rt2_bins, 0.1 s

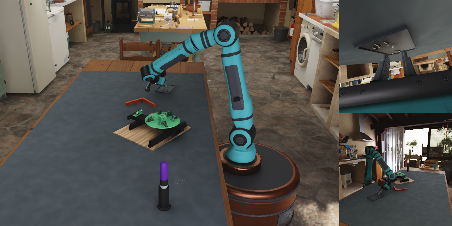R 557 -355 36, -38 -70 -61, 88 -48 0, 26. Base. Camera 379 1782 846, 6 -90 -43, -100 -7 1

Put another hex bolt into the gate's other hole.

0 128 128 127 128 128 128 195 128 128 128
